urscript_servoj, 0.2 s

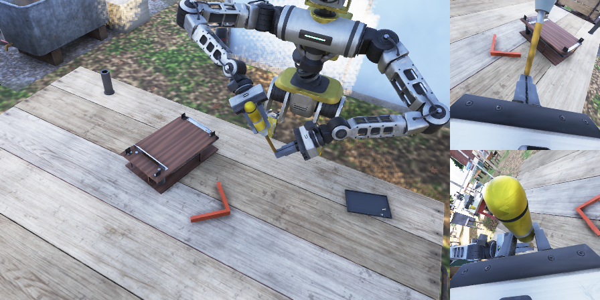R joints 101 46 -111 114 64 -18 68, 502 -31 259, 49 71 -50, 51 -70 -49, 33. L joints 60 49 -84 113 -124 24 11, 459 33 137, 42 -73 -53, -87 -50 0, 2. Torso joints 406. Base. Camera 1273 182 921, -66 -28 -70, -44 90 6
servoj([1.7688, 0.8101, -1.9340, 1.9818, 1.1118, -0.3187, 1.1792]) # right
rq_move(178) # right
servoj([1.0489, 0.8573, -1.4722, 1.9713, -2.1634, 0.4270, 0.1871]) # left
rq_move(251) # left
set_torso([0.406])
set_base([0.000, 0.000, 0.0000])

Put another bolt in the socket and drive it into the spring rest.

servoj([1.7621, 0.8086, -1.9319, 1.9833, 1.1058, -0.3183, 1.1843]) # right
rq_move(200) # right
servoj([1.0583, 0.8495, -1.4621, 1.9744, -2.1583, 0.4313, 0.1916]) # left
rq_move(255) # left
set_base([0.000, 0.000, 0.0001])
